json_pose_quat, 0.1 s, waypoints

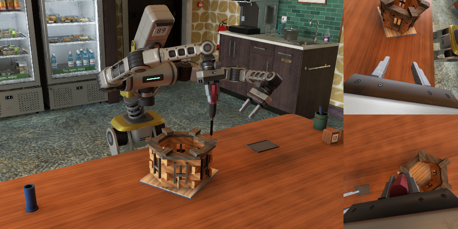R 532 58 367, 30 0 -95, -1 -100 0, 30. L 444 334 227, -11 -66 -74, -99 4 11, 60. Base. Camera 1688 -857 827, -80 49 -34, 52 85 1
{"right": {"position": [0.532, 0.058, 0.367], "rotation": [0.000, -0.988, 0.003, -0.153], "gripper": 0.030}, "left": {"position": [0.444, 0.334, 0.227], "rotation": [0.293, 0.663, -0.657, 0.208], "gripper": 0.060}, "base": [0.000, 0.000, 0.000]}

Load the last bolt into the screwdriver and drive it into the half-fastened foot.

{"right": {"position": [0.532, 0.058, 0.368], "rotation": [-0.003, -0.988, 0.022, -0.152], "gripper": 0.000}, "left": {"rotation": [0.290, 0.665, -0.657, 0.207]}}
